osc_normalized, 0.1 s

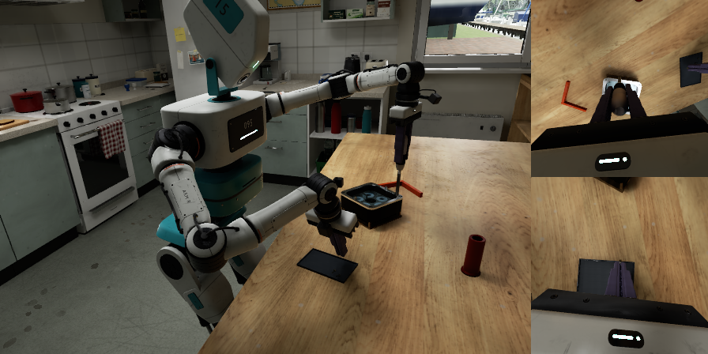R 463 -53 48, 10 41 -91, 98 -22 1, 2. L 560 238 242, 0 -1 -100, -26 -97 1, 29. Base. Camera 707 -909 650, -45 80 -39, 88 47 -5

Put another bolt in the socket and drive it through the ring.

[0.050, 0.076, 0.024, 0.181, -0.042, -0.004, 1.00, -0.007, -0.140, 0.003, 0.000, 0.000, 0.000, 1.00, 0.000, 0.000, 0.000]
